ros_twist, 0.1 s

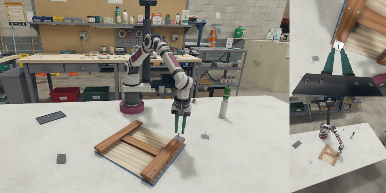R 425 195 841, -11 6 -99, -45 -89 0, 19. Camera 1093 -66 1278, -92 13 -36, 13 99 2

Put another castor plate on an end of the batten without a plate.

twist: {linear: {x: -0.023, y: 0.104, z: 0.077}, angular: {x: 0.00, y: -0.01, z: 0.05}}
gripper: {position: 0.019}
